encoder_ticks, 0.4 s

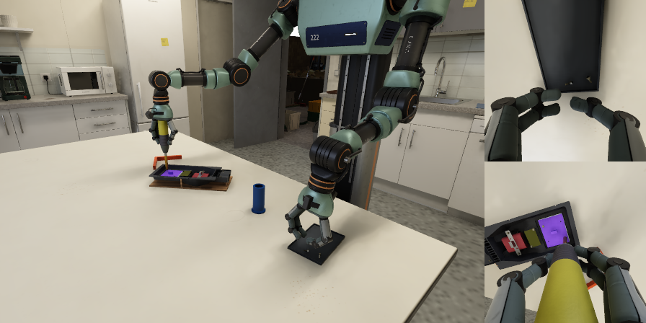R joints 34 21 55 16 -90 48, 573 -436 926, 1 -3 -100, 50 -87 3, 28, tips 0 -24 146, 12 21 146, -12 21 146. L joints 11 2 70 6 -72 -93, 509 232 799, 15 -9 -98, 2 100 -9, 12, tips 0 15 130, 12 -14 130, -12 -14 131. Torso joints 868. Base. Camera 984 568 1221, -59 -73 -35, -78 63 0
2432,2290,2679,2228,1022,2595,28,0,-24,146,12,21,146,-12,21,146,2177,2068,2843,2121,1227,995,12,0,15,130,12,-14,130,-12,-14,131,868,0,0,2048

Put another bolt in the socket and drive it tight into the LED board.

2428,2293,2693,2231,1013,2598,13,0,0,137,12,0,139,-12,4,140,2176,2068,2844,2122,1226,994,12,0,15,129,12,-14,130,-12,-14,131,868,0,0,2048
